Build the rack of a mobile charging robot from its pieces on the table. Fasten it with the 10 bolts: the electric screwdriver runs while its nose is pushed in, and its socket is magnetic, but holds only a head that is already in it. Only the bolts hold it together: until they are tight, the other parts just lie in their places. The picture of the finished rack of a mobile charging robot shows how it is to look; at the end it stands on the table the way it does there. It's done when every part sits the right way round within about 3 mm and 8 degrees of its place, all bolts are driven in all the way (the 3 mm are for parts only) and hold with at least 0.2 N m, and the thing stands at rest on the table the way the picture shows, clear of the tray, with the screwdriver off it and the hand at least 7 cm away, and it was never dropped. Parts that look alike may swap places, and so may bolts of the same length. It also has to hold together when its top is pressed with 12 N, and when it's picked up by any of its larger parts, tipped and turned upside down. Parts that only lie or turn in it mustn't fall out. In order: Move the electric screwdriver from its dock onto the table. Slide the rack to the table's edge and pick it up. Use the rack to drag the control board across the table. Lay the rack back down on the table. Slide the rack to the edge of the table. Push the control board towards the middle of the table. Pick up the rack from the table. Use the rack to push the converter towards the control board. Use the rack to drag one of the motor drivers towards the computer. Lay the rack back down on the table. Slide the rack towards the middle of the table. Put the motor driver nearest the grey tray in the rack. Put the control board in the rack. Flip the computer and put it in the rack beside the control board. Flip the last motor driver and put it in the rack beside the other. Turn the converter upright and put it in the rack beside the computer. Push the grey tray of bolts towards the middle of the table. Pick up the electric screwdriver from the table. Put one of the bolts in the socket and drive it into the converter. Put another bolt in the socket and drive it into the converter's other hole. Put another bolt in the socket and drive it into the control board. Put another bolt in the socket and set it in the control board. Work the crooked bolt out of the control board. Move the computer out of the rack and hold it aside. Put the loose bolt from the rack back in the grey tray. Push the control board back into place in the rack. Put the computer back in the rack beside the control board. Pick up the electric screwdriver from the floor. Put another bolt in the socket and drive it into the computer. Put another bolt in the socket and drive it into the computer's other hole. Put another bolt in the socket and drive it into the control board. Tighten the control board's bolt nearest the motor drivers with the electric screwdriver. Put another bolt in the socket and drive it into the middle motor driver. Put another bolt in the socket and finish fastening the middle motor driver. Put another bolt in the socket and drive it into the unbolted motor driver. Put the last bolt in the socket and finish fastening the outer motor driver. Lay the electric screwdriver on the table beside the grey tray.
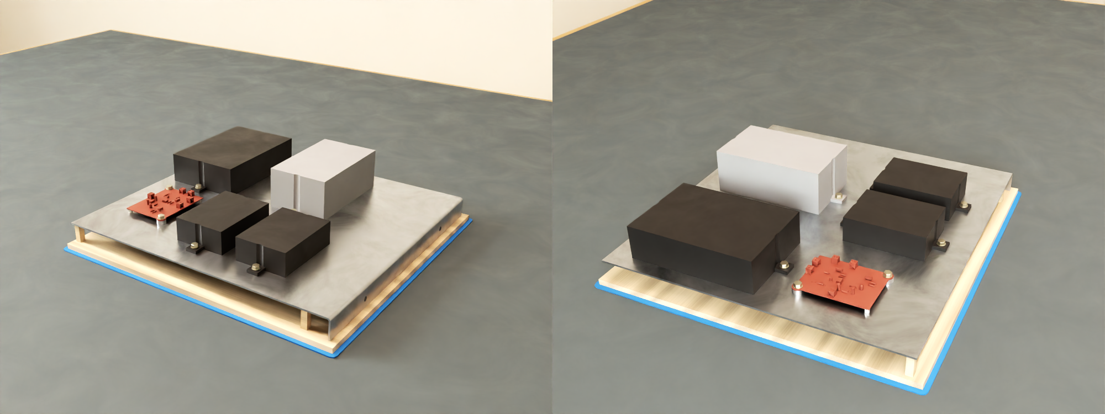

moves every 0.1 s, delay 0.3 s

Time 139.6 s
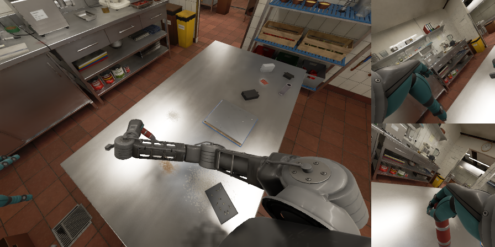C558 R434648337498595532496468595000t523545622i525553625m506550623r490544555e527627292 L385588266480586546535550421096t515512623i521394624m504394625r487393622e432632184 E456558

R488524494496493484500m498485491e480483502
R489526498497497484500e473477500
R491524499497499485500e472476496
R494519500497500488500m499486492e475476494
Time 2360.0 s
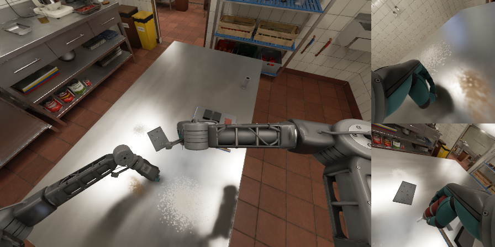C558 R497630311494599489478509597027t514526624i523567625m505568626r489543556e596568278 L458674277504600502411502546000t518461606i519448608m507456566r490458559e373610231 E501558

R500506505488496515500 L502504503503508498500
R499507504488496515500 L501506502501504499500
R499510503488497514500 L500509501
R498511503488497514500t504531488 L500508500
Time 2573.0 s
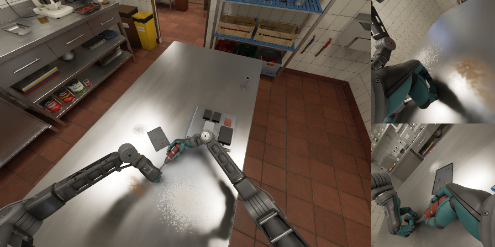C558 R480666303439530427437537568027t516524624i524565625m507566626r490543555e571638244 L460678279511599510425502566000t518460606i519448608m506457568r490459561e376612234 E501558

Lm500500497r500499497
Lm500500497r500499498
Lr500499498
Lm500499498r500499498
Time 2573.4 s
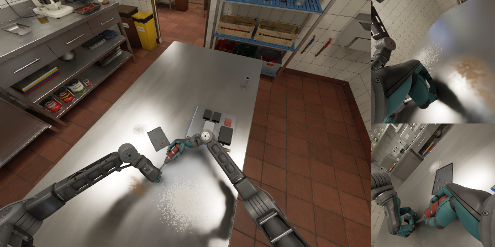C558 R480666303439530427437537568027t516524624i524565625m507566626r490543555e571638244 L460678279511599510425502566000t517460606i519448608m506456567r490459559e376612234 E501558

Li501507496
hold
hold
R499500498
R498500497
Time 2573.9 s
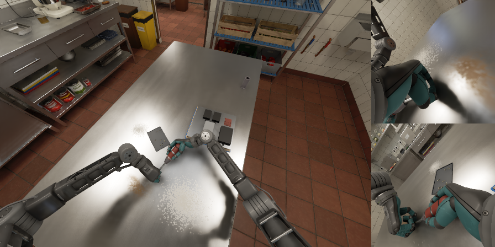C558 R480666303439530427437537569027t516524624i524565625m507566626r490543555e571638244 L460678279511599510425502566000t517460606i519448608m506455563r490457556e376612234 E501558

R498500497
R498499497 L500498501501500499500
R497499496 L500498501503500498500
R497500496 L500499501506500496500
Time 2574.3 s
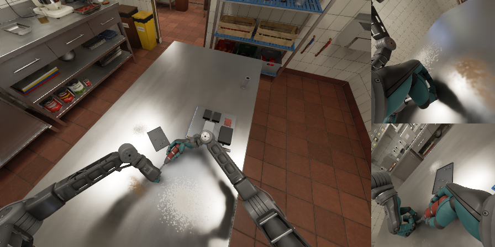C558 R480666303438530427437537569027t516524624i524565625m507566626r490543555e571638243 L460678279511599509425502566000t517460606i519448608m507455563r490457556e376612234 E501558

R496501495t504532489 L499499500508500493500
R495500494 L500499500508500492500
R494500494 L500499501508500492500
R494500494m499484494 L501499502507500494500
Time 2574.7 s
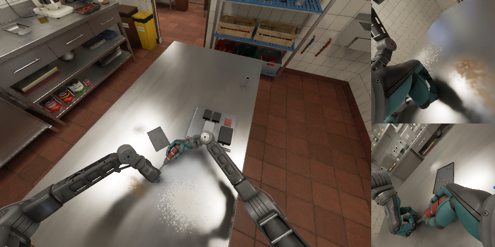C558 R479666302438531427437536569027t516524624i524565625m507566626r490543555e571639242 L460678279514598513425502566000t518460606i519448608m507455563r490457556e375611232 E501558

R494500493
R494501493
hold
hold
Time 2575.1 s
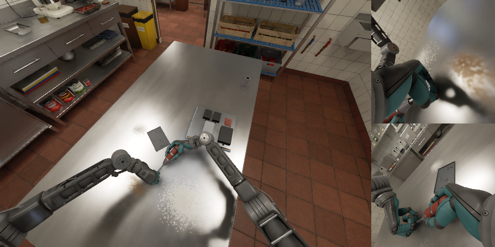C558 R478666301438531428437536569027t516524624i524565625m507566626r490543555e571639242 L459678279523594523425502566000t519460606i519448608m507455563r490457556e371609227 E501558

Lt500496498i501503498r500500501
Lm500500502r500501502
Lt499496498m500501503r500501503
hold
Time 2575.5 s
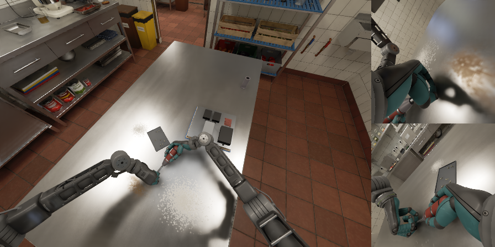C558 R478666300438531428437536569027t515524624i524565625m506566626r490543555e571639241 L459678279524594524425502567000t519460606i519449608m507455563r490457556e371608227 E501558

hold
R498501497 Lm500500501
R500501499
R501501500 Lt499498499i500502499
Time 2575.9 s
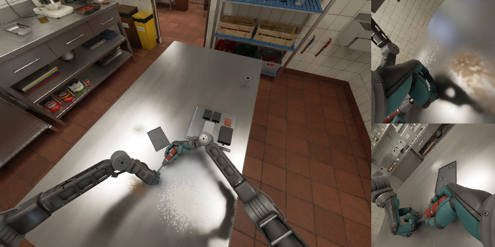C558 R478666300438531428437536569027t515524624i524565625m506566626r490543555e571639241 L459678279524594524425502567000t519460606i520448608m506456566r490458558e371608227 E501558

R501501501 Lt500501500i500499500m500500499
R501501500 L501499503t500503500i500498500
Lt500505500i500495500
Lt500507501i499491500m500500503r500501502
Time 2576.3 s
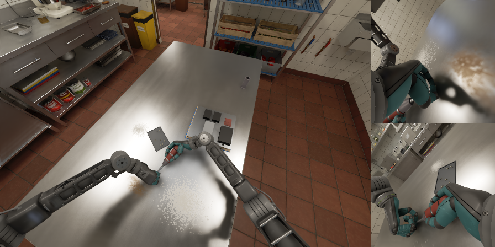C558 R478666301438531428437536569027t516524624i524565625m506566626r490543555e571639242 L460678279524594524425502567000t519460606i520448608m506456566r490458559e371608227 E501558

Rm499485494 Lt499504500i499491500m500501506r500501504
Li499492500m500500506r500501505
Li499497500m500500505r500501505
Lt499500500i499501500
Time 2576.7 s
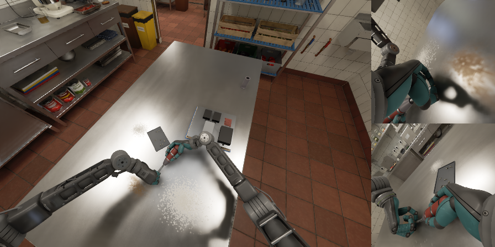C558 R479666301438530427437536569027t516524624i524565625m506566626r490543555e571639242 L460678279524594524425502566000t519464606i520444608m506456566r490458559e371609227 E501558

Li499503500m500500502
Li500502500
hold
hold
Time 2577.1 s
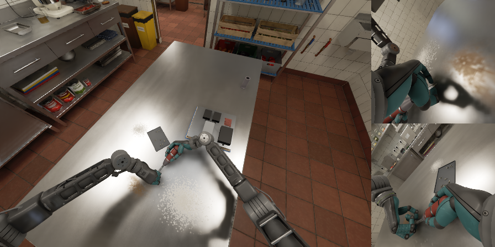C558 R479666301439530427437537568027t516524624i524565625m505566626r490543555e571639242 L460678280524594524425502566004t518466606i518437608m506457573r490460565e371609227 E501558

hold
hold
Rt503531488
hold
hold
Rt503531489
hold
hold
hold
hold
Rt502531489
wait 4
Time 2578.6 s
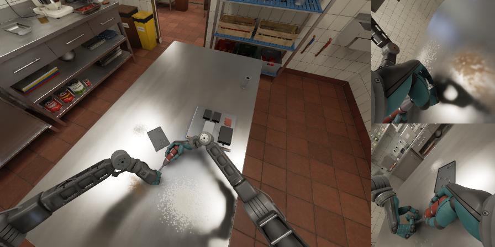C558 R478666301439530427437537568027t515524624i524565625m505566626r490543555e571639242 L460678280524594524425502566004t518466606i518439608m507457574r490460566e371609227 E501558

hold
hold
hold
hold
hold
Rm501485494
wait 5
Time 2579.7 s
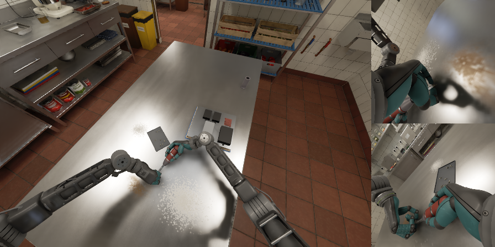C558 R479666301439530427437537568027t515524624i524565625m506566626r490543555e571639242 L460678280524594524425502566004t518466606i518439608m507457574r490460566e371609227 E501558

hold
hold
hold
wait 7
Rt503531489
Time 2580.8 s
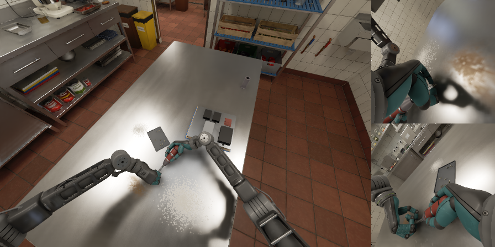C558 R479666301439530427437537569027t515524624i524565625m507566626r490543555e571639242 L460678280524594524425502566004t518466606i518439608m507457574r490460566e371609227 E501558

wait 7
Rt504531489
hold
hold
hold
hold
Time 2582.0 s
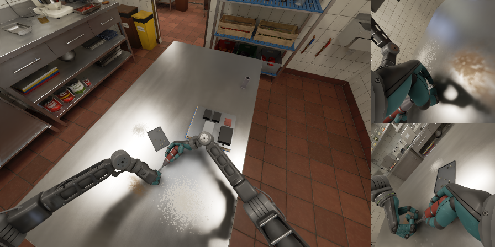C558 R478666301439530427437537569027t515524624i524565625m507566626r490543555e571639242 L460678280524594524425502566004t518466606i518439608m507457574r490460566e371609227 E501558

hold
hold
hold
hold
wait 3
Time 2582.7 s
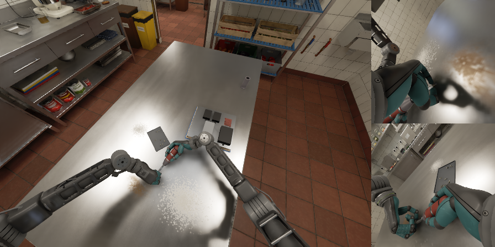C558 R479666301439530427437537569027t516524624i524565625m507566626r490543555e571639242 L460678280524594524425502566004t518466606i518439608m507457574r490460566e371609227 E501558

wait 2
R500499501
R504494506 Lt500499499i500502499
R510487512 Lt500496498i500505498m500500497r500500497
R515480516501500499500e515491513 Lt501495497i501506497
R518474516503500497500 L501499501t501495498i501505498m500500497r500500497e498496502
R524469518506501493500 L500489500m500500497r500500497
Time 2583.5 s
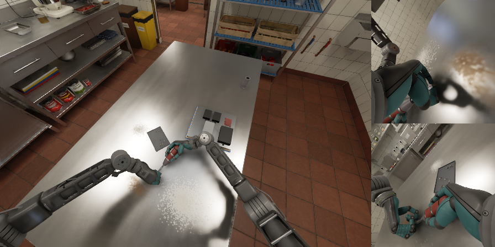C558 R479666301439530427437537568027t516524624i524565625m507566626r490543555e571639242 L460678279524594524425502566003t518466606i518439608m507457574r490460566e371609227 E501558

R529465521508502491500 L499478501500499500500t499504503i499496503m500500502r500500503
R534470525510503489500 L499479507499494500500m500501503r500500504
R538477527510503488500 L500486515498487500500t499504502
R540480528510503488500 L499494520497483500500m500500502
